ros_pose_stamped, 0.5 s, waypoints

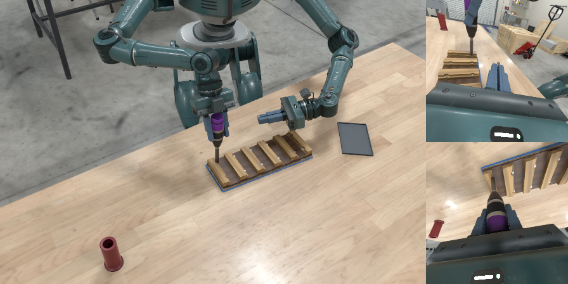R 572 -134 146, 40 9 -91, -21 98 0, 36. L 482 27 96, -8 -98 -16, -100 8 -1, 2. Base. Camera 1403 -338 949, -70 16 -70, 22 98 1
right_pose: {position: {x: 0.5723, y: -0.1336, z: 0.1460}, orientation: {x: -0.102, y: 0.973, z: 0.022, w: 0.207}}
right_gripper: {position: 0.0362}
left_pose: {position: {x: 0.4819, y: 0.0267, z: 0.0959}, orientation: {x: 0.513, y: -0.564, z: 0.442, w: 0.472}}
left_gripper: {position: 0.0025}
base: {forward: 0.0000, left: 0.0000, turn_left: 0.000}

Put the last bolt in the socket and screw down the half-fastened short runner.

right_pose: {position: {x: 0.5724, y: -0.1335, z: 0.1400}, orientation: {x: -0.102, y: 0.973, z: 0.023, w: 0.205}}
right_gripper: {position: 0.0000}
left_pose: {position: {x: 0.4821, y: 0.0075, z: 0.0991}, orientation: {x: 0.497, y: -0.542, z: 0.460, w: 0.498}}
left_gripper: {position: 0.0056}
base: {forward: 0.0000, left: 0.0001, turn_left: 0.000}
